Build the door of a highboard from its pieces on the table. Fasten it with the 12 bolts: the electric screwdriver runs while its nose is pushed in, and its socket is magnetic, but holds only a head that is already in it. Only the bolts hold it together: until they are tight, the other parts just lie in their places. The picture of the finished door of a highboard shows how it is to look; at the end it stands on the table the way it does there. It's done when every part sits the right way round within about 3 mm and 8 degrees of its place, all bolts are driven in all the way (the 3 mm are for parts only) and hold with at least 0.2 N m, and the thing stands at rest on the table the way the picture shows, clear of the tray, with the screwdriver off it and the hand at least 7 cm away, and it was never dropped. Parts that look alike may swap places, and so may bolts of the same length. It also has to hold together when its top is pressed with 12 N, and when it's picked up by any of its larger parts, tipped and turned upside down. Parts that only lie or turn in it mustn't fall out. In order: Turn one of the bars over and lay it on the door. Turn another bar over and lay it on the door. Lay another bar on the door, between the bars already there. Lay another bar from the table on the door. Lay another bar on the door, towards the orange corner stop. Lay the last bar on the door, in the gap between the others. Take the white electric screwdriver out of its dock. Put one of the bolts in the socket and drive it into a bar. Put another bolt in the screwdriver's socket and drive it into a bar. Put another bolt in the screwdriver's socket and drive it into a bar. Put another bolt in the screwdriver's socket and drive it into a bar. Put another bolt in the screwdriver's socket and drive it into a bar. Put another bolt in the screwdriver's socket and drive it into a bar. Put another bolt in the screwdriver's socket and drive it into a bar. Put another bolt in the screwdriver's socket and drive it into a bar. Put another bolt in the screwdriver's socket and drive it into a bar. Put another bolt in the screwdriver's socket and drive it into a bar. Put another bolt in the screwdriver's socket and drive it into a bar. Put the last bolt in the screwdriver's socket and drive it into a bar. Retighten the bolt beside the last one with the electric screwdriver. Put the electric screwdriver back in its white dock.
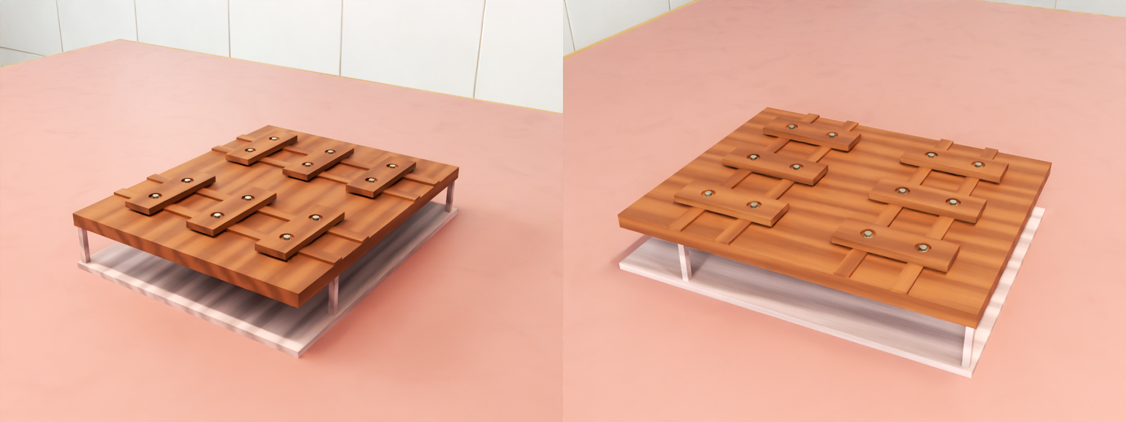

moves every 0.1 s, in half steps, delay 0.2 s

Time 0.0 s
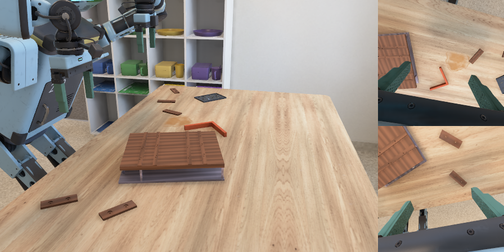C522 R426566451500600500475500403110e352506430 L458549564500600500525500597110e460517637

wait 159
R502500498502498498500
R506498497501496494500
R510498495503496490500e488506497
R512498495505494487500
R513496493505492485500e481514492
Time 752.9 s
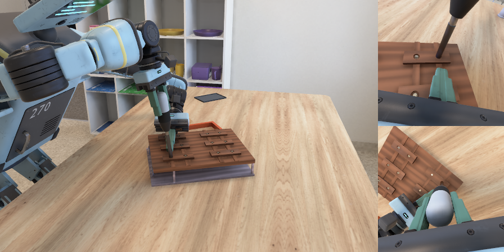C522 R479579470522597495453506412036e423537410 L482614480495555417400503508000e464581600

hold
hold
hold
hold
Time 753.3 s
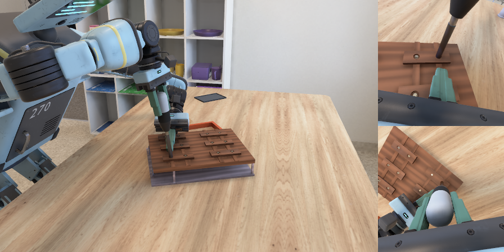C522 R479579470522597495453506412036e423537410 L482614480495555417400503508000e464581600

hold
hold
hold
hold
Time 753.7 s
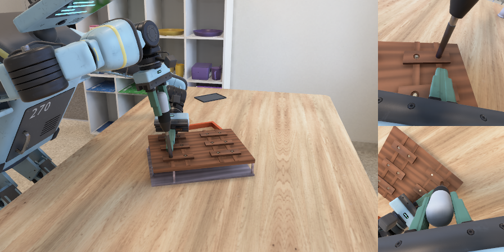C522 R480579470522597495453506412036e423537410 L482614480495555417400503508000e464581600

hold
hold
hold
hold
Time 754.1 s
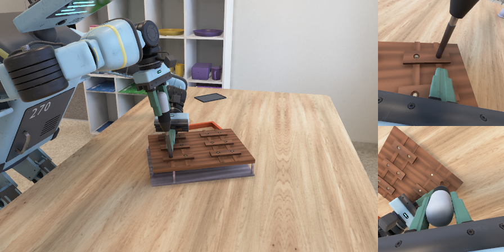C522 R479579470522597495453506412036e423537410 L482614480495555417400503508000e464581600

hold
hold
hold
hold
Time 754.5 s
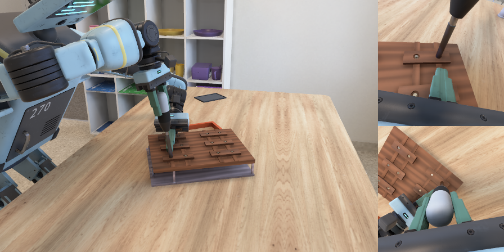C522 R479579470522597495453506412036e423537410 L482614480495555417400503508000e464581600

hold
hold
hold
hold
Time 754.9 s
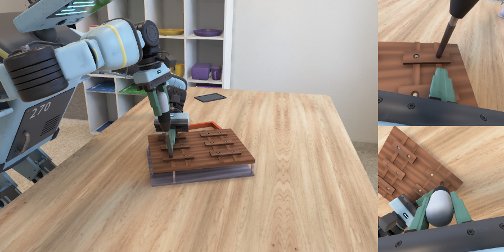C522 R479579470522597495453506412036e423537410 L482614480495555417400503508000e464581600

hold
hold
hold
hold
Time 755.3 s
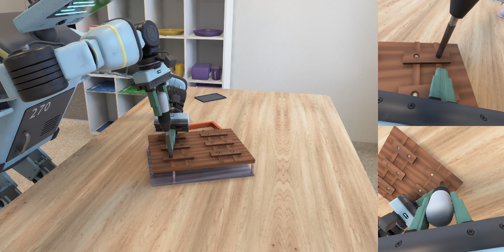C522 R479579470522597495453506412036e423537410 L482614480495555417400503508000e464581600

hold
hold
hold
hold
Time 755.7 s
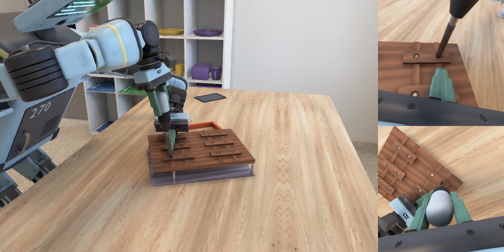C522 R479579470522597495453506412036e423537410 L482614480495555417400503508000e464581600

hold
hold
R500506482
R500506484
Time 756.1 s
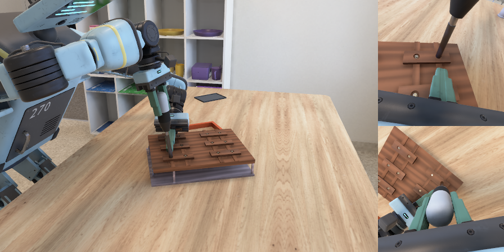C522 R479579470523597495453506412036e423537410 L482614480495555417400503508000e464581600

R503506486502502504500
R503506486
R503506488
R503506488502502504500
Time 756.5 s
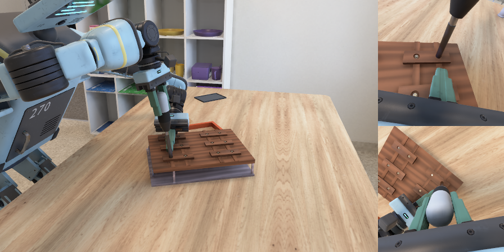C522 R479579470522597494453506412036e423536410 L482614480495555417400503508000e464581600

R503506490
R501506492503502506500
hold
R501506490
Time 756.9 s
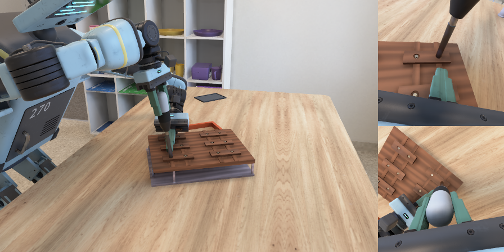C522 R480579470522597494452505412036e424536411 L482614480495555417400503508000e464581600

hold
hold
hold
R501506490
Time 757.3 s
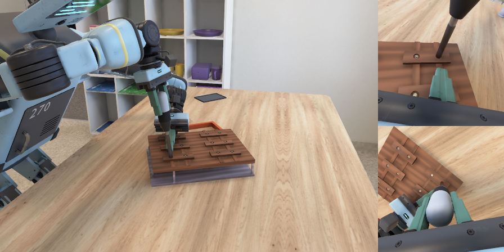C522 R480579471522597493452505412036e424536411 L482614480495555417400503508000e464581600

R501506492502500504500
hold
R501506494
R504506496502502504500
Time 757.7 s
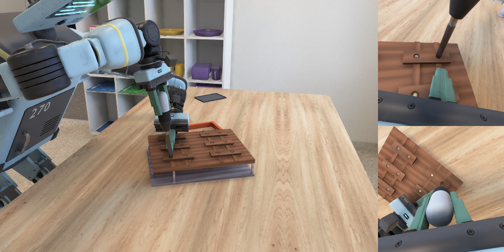C522 R480579471522597493453504412036e424536412 L482614480495555417400503508000e464581600

hold
R502506498502500504500
R502506498
R504506498503500506500
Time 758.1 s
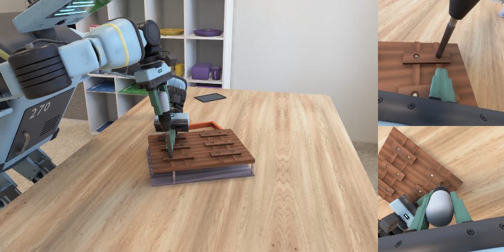C522 R480579471522597492452504412036e424536412 L482614480495556417400503508000e464581600

hold
hold
hold
hold
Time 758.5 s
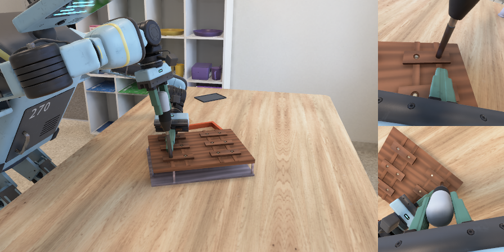C522 R480579471522597491452503412036e425536413 L482614480495556417400503508000e464581600

hold
hold
hold
hold
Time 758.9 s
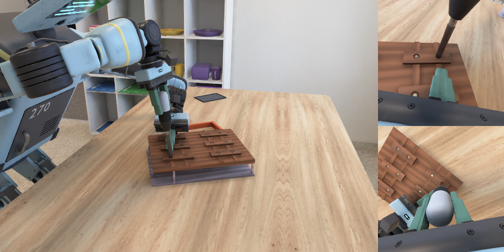C522 R480579471522597491452503412036e425536413 L482614480495556417400503508000e464581600

hold
hold
hold
hold
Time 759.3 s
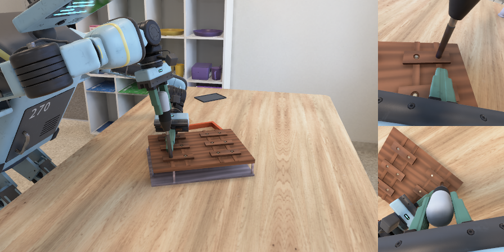C522 R480579471522597491452503412036e425536413 L482614480495556417400503508000e464581600

hold
hold
hold
hold
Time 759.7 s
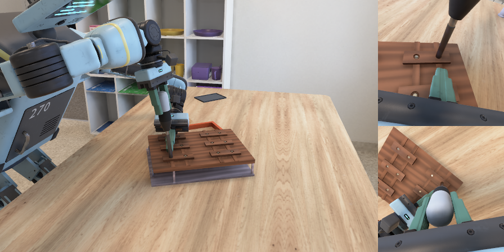C522 R480579471522597491452503412036e425536413 L482614480495556417400503508000e464581600

hold
hold
hold
hold
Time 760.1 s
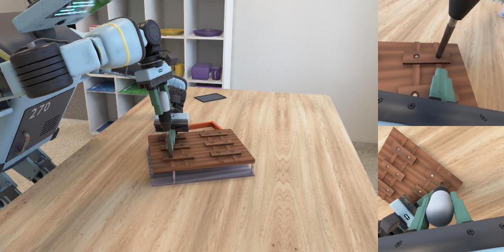C522 R480579471522597491452503412036e425536413 L482614480495556417400503508000e464581600

hold
hold
hold
hold
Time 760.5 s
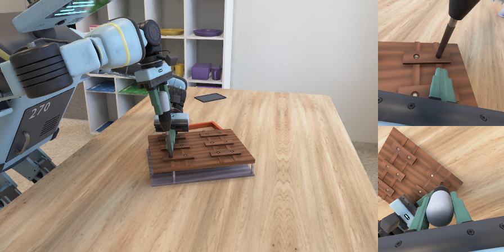C522 R480578471522597491452503412036e425536413 L482614480495556417400503508000e464581600

hold
hold
hold
hold
